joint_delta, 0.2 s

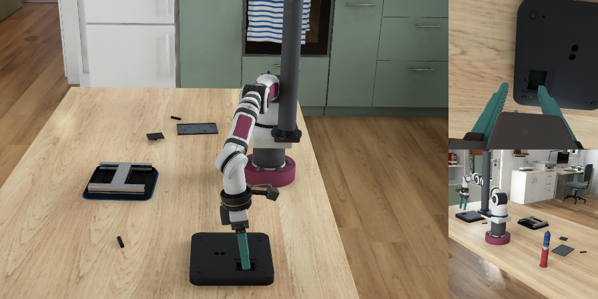R joints -77 72 35 -19 90 48, 89 557 67, -15 0 -99, 1 -100 -1, 48. Camera 144 1802 893, 0 -91 -41, -100 0 1

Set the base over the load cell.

R501512488500500500500
